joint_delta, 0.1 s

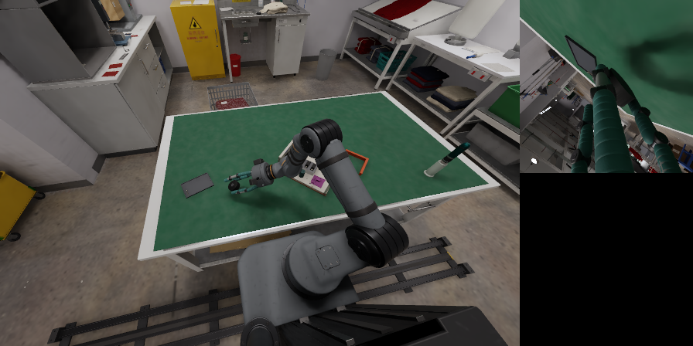R joints 85 -100 58 109 96 62 -96, 482 181 71, 23 83 -51, -8 -50 -86, 64. Torso joints 699. Base. Camera 11 152 764, 58 -13 -80, -22 -98 0

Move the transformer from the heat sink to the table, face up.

R536499640413451720387492 B500500500
